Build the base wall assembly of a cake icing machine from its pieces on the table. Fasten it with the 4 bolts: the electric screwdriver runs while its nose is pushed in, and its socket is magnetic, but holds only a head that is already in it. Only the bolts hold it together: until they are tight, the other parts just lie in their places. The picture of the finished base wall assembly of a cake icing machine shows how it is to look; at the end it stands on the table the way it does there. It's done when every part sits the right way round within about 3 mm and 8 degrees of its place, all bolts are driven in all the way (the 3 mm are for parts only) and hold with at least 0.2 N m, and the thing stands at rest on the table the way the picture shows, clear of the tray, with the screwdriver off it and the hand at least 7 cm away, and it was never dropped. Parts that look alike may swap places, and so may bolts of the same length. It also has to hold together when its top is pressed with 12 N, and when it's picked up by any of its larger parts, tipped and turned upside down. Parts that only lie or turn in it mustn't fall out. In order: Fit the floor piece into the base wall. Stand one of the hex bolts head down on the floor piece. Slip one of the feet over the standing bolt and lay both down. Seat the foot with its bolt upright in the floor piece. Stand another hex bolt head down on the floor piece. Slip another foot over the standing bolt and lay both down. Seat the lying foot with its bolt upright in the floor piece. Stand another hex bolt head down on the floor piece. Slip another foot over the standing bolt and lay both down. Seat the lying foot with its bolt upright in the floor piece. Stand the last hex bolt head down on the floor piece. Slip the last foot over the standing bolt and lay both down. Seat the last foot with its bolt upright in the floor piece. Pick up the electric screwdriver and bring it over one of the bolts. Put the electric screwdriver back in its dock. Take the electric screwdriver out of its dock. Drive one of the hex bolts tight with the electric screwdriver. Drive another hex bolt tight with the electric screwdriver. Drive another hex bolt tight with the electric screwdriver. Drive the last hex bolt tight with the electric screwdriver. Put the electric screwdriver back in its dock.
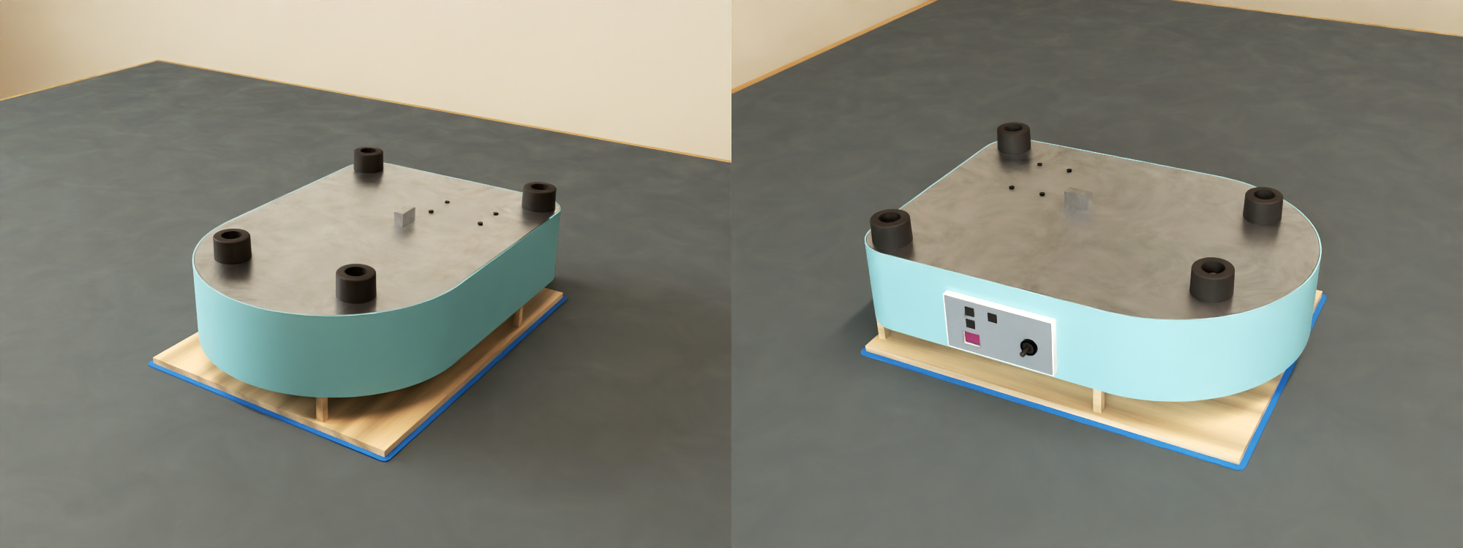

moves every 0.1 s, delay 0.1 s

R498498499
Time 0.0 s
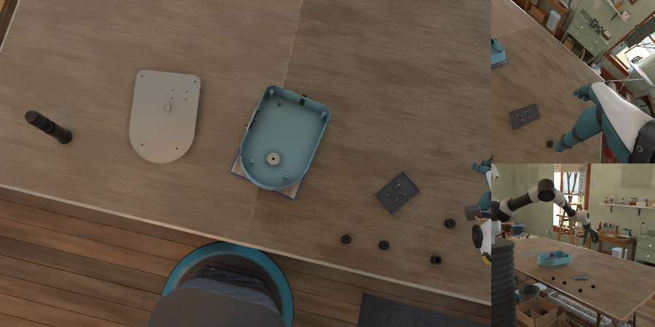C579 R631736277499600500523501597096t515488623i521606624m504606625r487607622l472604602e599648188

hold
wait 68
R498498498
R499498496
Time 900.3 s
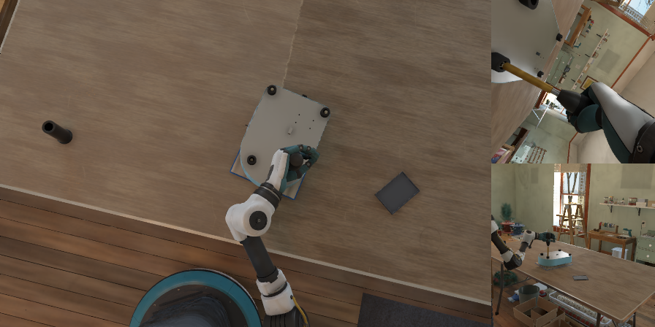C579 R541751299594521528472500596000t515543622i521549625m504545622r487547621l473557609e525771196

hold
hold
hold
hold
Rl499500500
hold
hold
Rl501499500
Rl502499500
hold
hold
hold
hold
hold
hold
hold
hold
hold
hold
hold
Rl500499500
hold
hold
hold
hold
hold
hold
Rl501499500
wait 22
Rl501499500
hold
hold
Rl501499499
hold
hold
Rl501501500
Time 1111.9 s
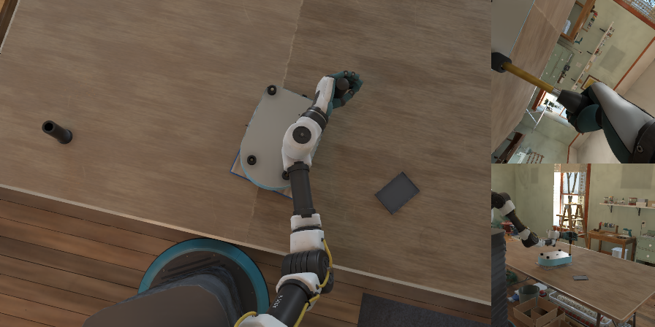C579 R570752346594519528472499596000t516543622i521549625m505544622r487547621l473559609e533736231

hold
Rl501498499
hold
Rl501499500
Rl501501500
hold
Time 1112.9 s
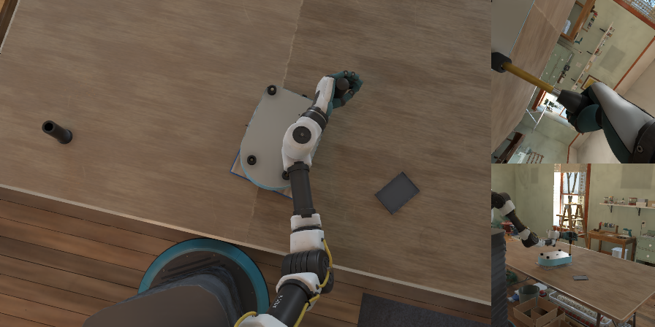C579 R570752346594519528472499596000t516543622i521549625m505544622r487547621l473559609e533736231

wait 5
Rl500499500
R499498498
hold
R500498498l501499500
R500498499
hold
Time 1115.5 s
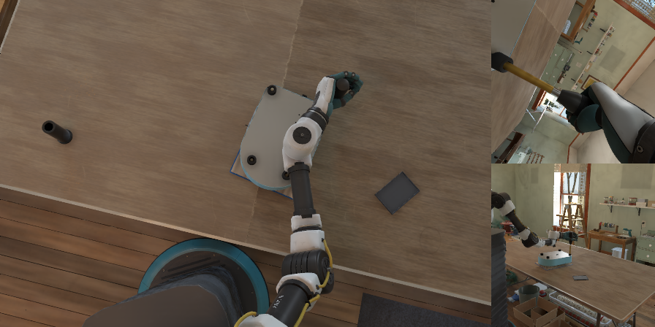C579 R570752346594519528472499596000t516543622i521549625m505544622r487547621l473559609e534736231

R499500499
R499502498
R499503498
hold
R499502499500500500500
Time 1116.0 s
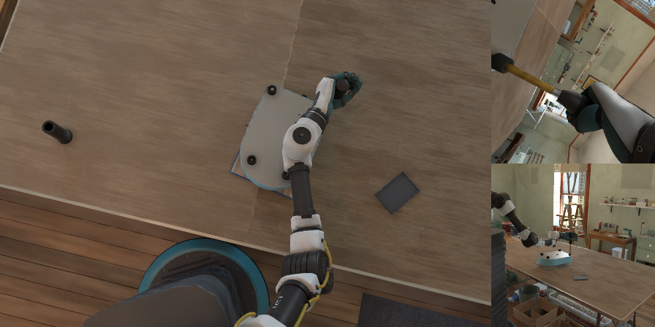C579 R570753346594520528472499596000t516543622i521549625m505544622r487547621l473559609e533736231

R499502499
R499502499
hold
hold
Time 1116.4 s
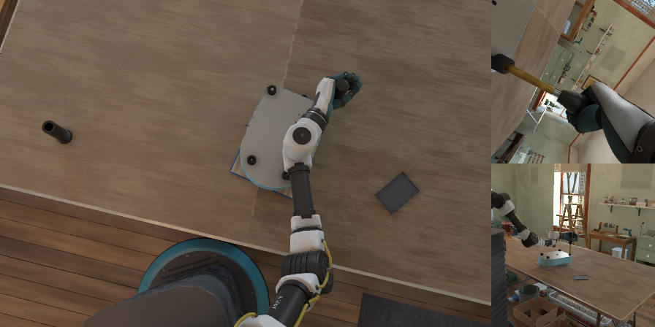C579 R570753346594520528472499596000t516543622i521549625m505544622r487547621l473559609e533736231

hold
hold
hold
Rl502500500
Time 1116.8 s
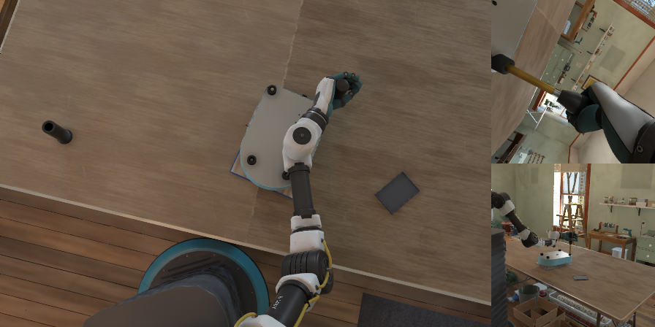C579 R570753346594520528472499596000t516543622i521549625m505544622r487547621l473559609e533736231

hold
R499502499
R499504499l501500500
R499504499
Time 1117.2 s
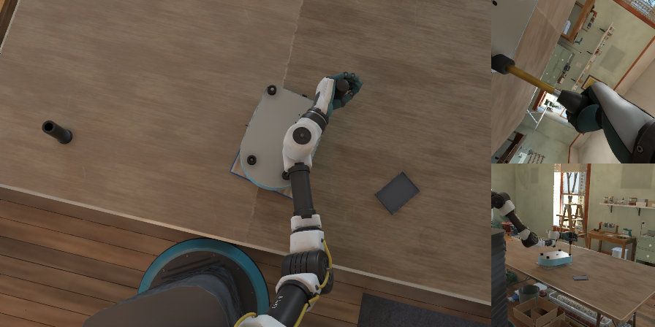C579 R570753346594520528472499596000t516543622i521549625m505544622r487547621l473559609e533736231

hold
R499503499
hold
R498503499
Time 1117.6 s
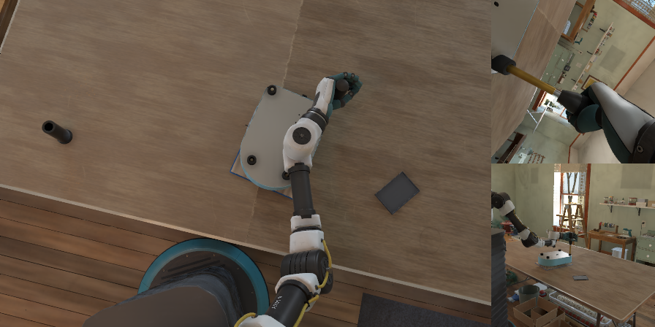C579 R570754346594520528472499596000t516543622i521549625m505544622r487547621l473559609e533736231

hold
hold
R499503498
hold
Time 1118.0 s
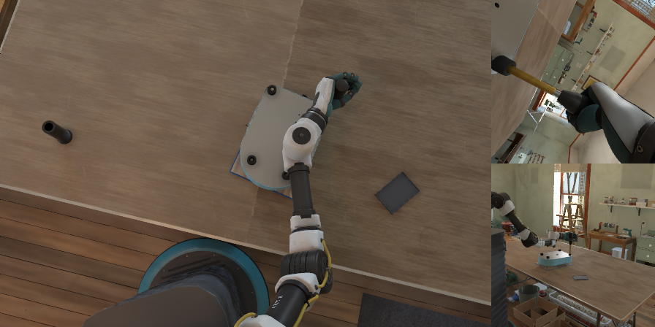C579 R570754346594520528472499596000t516543622i521549625m505544622r487547621l473559609e533736231

hold
R499503499
hold
R498503498
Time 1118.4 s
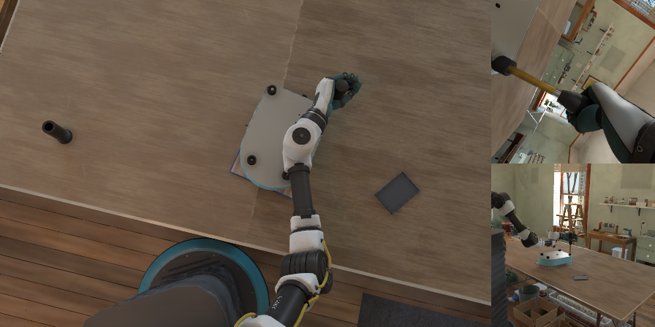C579 R570754346594520528472499596000t516543622i521549625m505544622r487547621l473559609e533736231

hold
R499503498
hold
hold
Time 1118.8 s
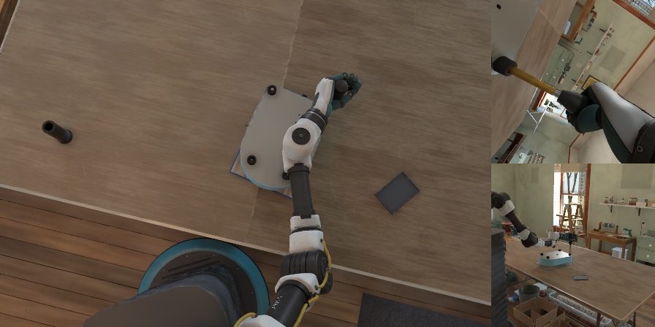C579 R570754346594520528472499596000t516543622i521549625m505544622r487547621l473559609e533737231

Rl501500500
hold
R499503499
hold
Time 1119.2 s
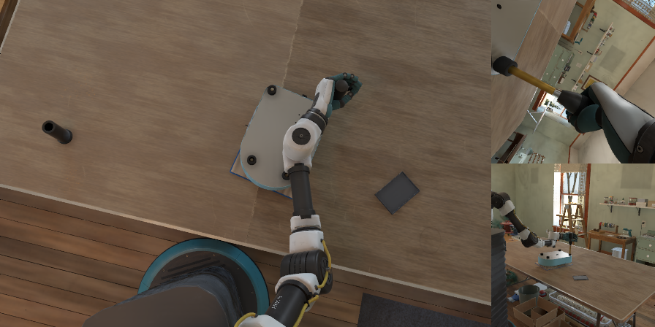C579 R570754346594520528472499596000t516543622i521549625m505544622r487547621l473559609e533737231

R500503498
Rt509519492l501499500
hold
R499503499
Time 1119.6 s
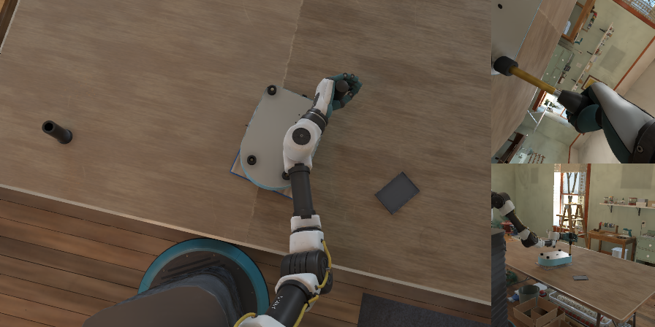C579 R570755346594520528472499596000t516543622i521549625m505544622r487547621l473559609e533737231

hold
hold
hold
hold
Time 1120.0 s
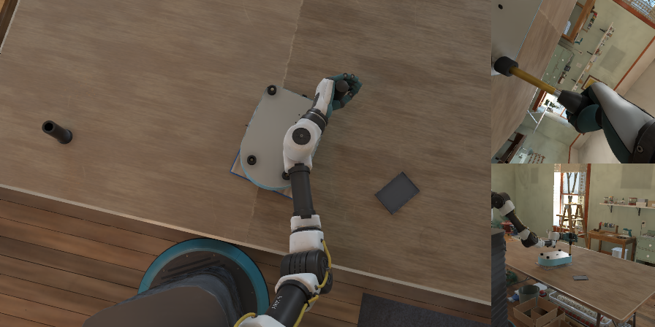C579 R570755346594520528472499596000t516543622i521549625m505544622r487547621l473559609e533737231

R500503499
hold
R499503498
hold
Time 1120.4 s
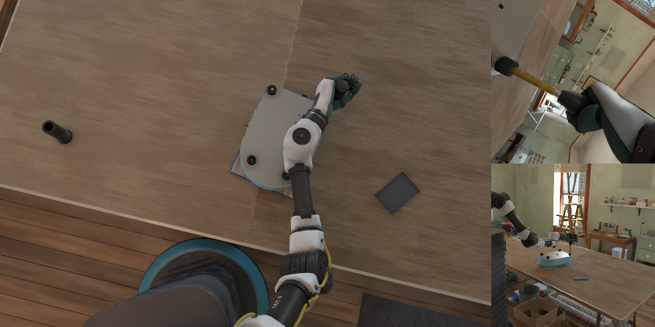C579 R571755346594520528472499596000t516543622i521549625m505544622r487547621l473559609e533736231

hold
hold
R499502499
hold
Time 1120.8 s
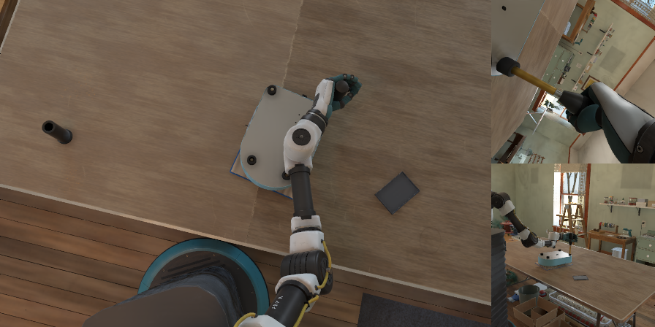C579 R570755346594520528471499596000t516543622i521549625m505544622r487547621l473559609e533737231

hold
hold
hold
hold
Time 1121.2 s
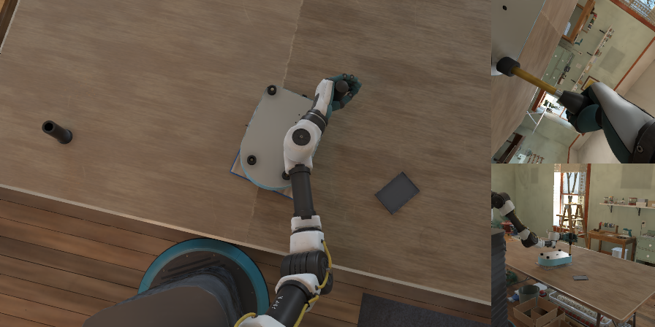C579 R570755346594520529471499596000t516543622i521549625m505544622r487547621l473559609e533737231

hold
R499501499
hold
hold
hold
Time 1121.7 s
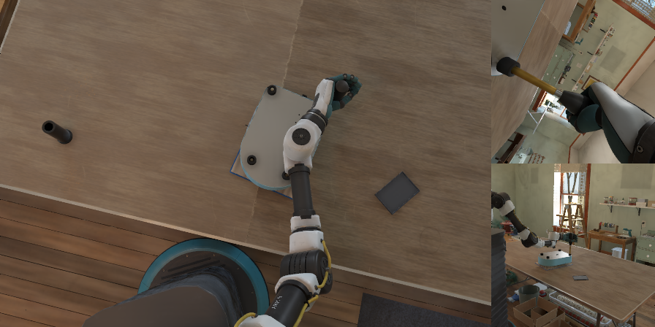C579 R570755346594520528472499596000t516543622i521549625m505544622r487547621l473558609e533737231

Rl501499500
hold
hold
hold
Rl502498499
hold
Rl501499500
Rl501501500
hold
Rl501499500
Rl501500500
hold
Rl501499500
Rl501499500
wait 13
R499499499
R499494499
R499489498
R498485498
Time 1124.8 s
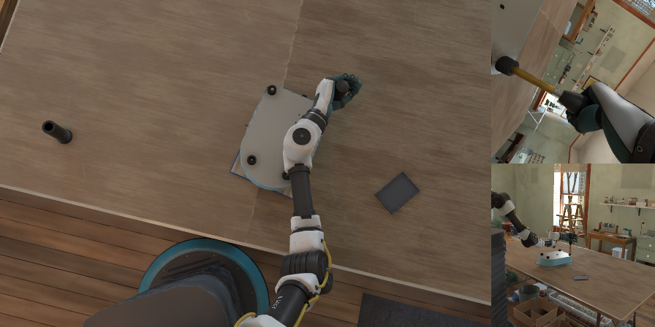C579 R570755346594520528472499596000t516543622i521549625m505544622r487547621l473558609e533737231

R498481499
R499483498
R500487499
hold
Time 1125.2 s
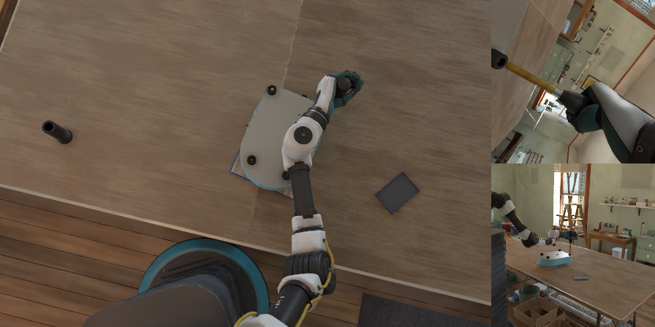C579 R570749346594519528472499596000t516543622i521549625m505544622r487547621l473558609e534736230

hold
hold
hold
R498497498
hold
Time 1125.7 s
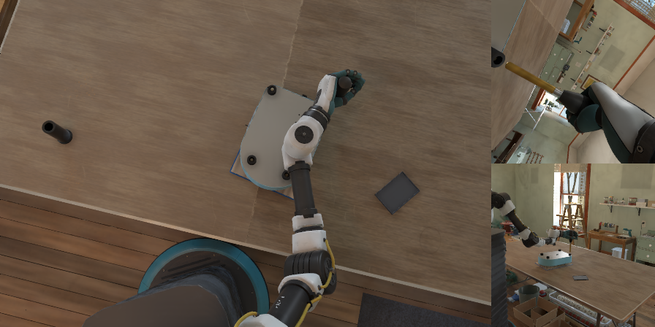C579 R571749346594519528472499596000t516543622i521549625m505544622r487547621l473558609e535736230

hold
hold
hold
hold
hold
hold
hold
hold
hold
Rt508519492
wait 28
R499497499
R499490500t507518493
R497482502
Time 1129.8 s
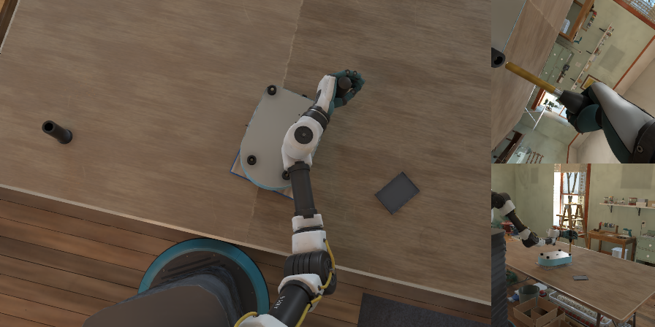C579 R570749346594519528472499596000t516543622i521549625m505544622r487547621l473558609e535736230

R485482507
R471490512t508519492
R461497515m500498499
R459499517499500500500
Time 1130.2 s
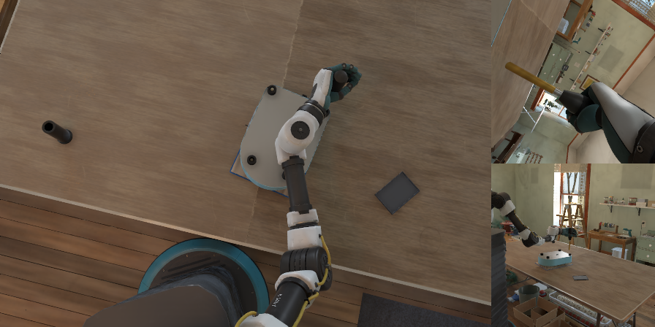C579 R565744348594520528472499596000t516542622i521549625m505544622r487547621l473558609e531737233

R460499517
R460499517
R460498516
R459498516499499501500
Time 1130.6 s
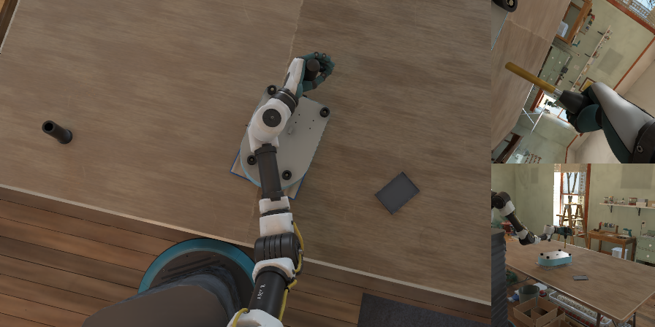C579 R551744355594519527472500596000t516542622i521549625m505544622r487547621l473558609e516738241

R460499516
R463501514
R475505509
R488509503
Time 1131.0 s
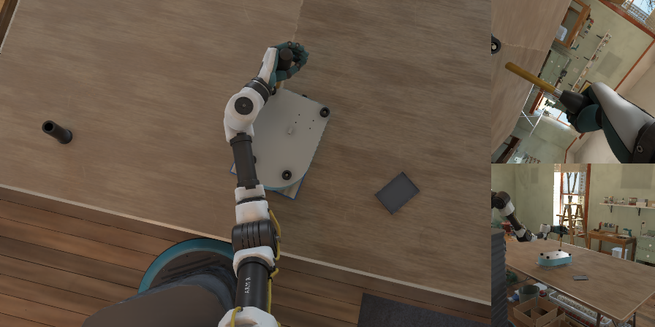C579 R534745363594520528472501596000t516542622i521549625m505544622r487547621l473558609e504735248

R498507499
R500502499
hold
hold
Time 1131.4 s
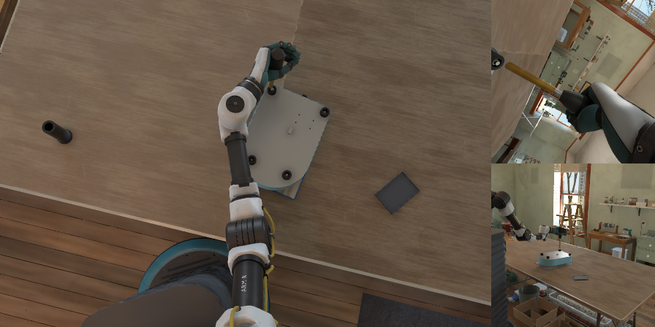C579 R531749364594520528471501596000t516542622i521549625m505544622r487547621l473558609e502735249

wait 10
Rl501499500
hold
hold
Rl501499499
hold
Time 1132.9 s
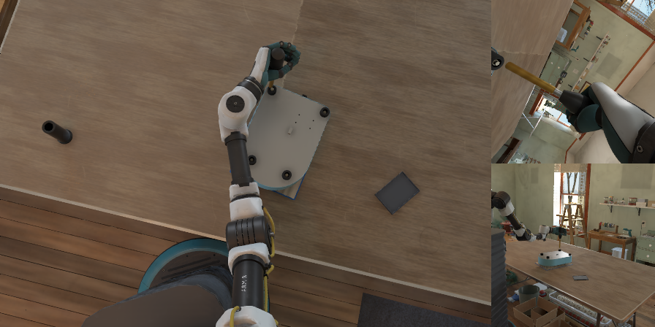C579 R531749364594520528471501596000t516542622i521549625m505544622r487547621l473558609e502735249

hold
Rl500501500
hold
hold
Rl501500500
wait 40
R502498500
R506500502500501500500
R510501505
R511503505500500499500
